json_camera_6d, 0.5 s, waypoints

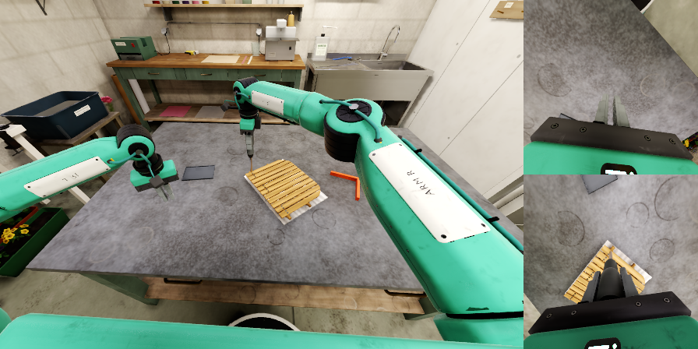R -48 -127 719, 0 72 69, 12 -69 72, 34. L -307 71 572, 0 72 69, -89 32 -32, 9. Base. Camera 599, 0 -72 -69
{"right": {"position": [-0.048, -0.127, 0.719], "rotation": [-0.993, -0.084, 0.086, 0.120, -0.689, 0.715], "gripper": 0.034}, "left": {"position": [-0.307, 0.071, 0.572], "rotation": [0.452, 0.617, -0.645, -0.892, 0.316, -0.323], "gripper": 0.009}, "base": [0.000, 0.000, 0.000]}

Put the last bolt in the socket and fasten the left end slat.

{"right": {"position": [-0.047, -0.124, 0.721], "rotation": [-0.993, -0.085, 0.087, 0.121, -0.690, 0.714], "gripper": 0.025}, "left": {"position": [-0.306, 0.071, 0.572], "rotation": [0.452, 0.617, -0.645, -0.892, 0.316, -0.323], "gripper": 0.010}, "base": [0.000, 0.000, 0.000]}
